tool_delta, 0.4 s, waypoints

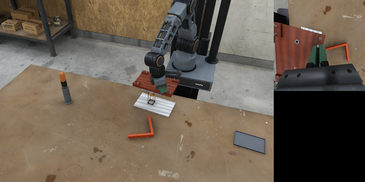R 138 787 935, 30 95 -2, -2 -1 -100, 6. Base. Camera 979, 0 65 76, 100 0 0

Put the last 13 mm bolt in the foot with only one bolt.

R499500503500500500514 B500500500
